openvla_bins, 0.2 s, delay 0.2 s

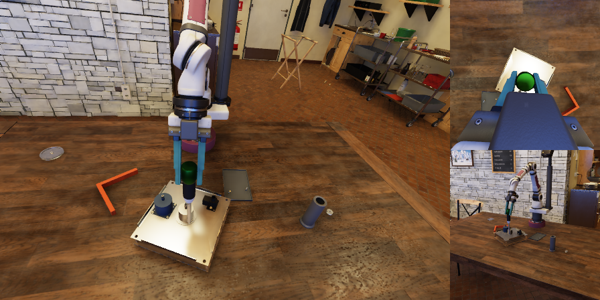R -78 62 451, -8 95 31, -99 -4 -12, 34. Camera 1329, 11 -77 -62

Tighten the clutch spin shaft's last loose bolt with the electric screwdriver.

128 129 129 128 128 128 0
